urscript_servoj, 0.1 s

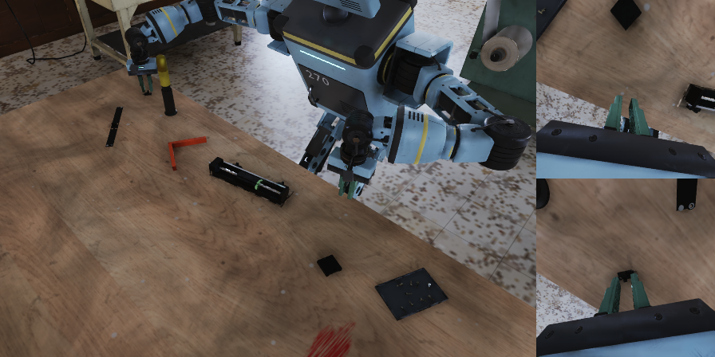R joints 108 87 -95 71 -85 73 -71, 393 -697 26, 0 0 -100, 81 -59 0, 20. L joints 123 67 -93 129 90 -89 -105, 401 289 121, 0 1 -100, 22 -97 0, 14. Torso joints 360. Base. Camera 1092 660 879, -53 -50 -68, -70 72 1
servoj([1.8911, 1.5180, -1.6598, 1.2366, -1.4781, 1.2827, -1.2363]) # right
rq_move(209) # right
servoj([2.1455, 1.1658, -1.6241, 2.2524, 1.5712, -1.5487, -1.8291]) # left
rq_move(223) # left
set_torso([0.360])
set_base([0.000, 0.000, 0.0000])

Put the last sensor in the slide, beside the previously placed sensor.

servoj([1.8780, 1.5124, -1.6647, 1.2297, -1.4709, 1.2657, -1.2395]) # right
servoj([2.1457, 1.1663, -1.6243, 2.2548, 1.5681, -1.5485, -1.8272]) # left
